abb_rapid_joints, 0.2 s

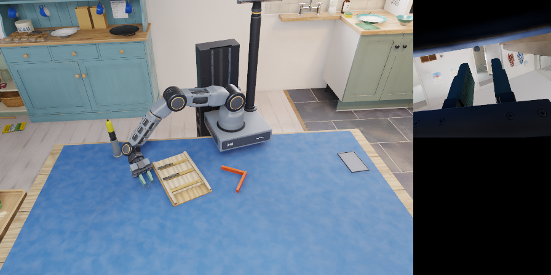R joints 85 70 68 65 77 42, 273 -507 40, 86 24 -45, -27 96 0, 28. Torso joints 475. Base. Camera 1340 -518 1085, -76 22 -61, 30 95 -3
MoveAbsJ [84.6,70.2,68.1,65.2,76.9,42.1], vmax, fine, tool0;
g_MoveTo 27.6;
Set_torso [475.3];
Set_base [0.0,0.0,0.0];

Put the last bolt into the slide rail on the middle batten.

MoveAbsJ [84.7,71.4,67.3,65.2,76.7,41.7], vmax, fine, tool0;
g_MoveTo 15.3;
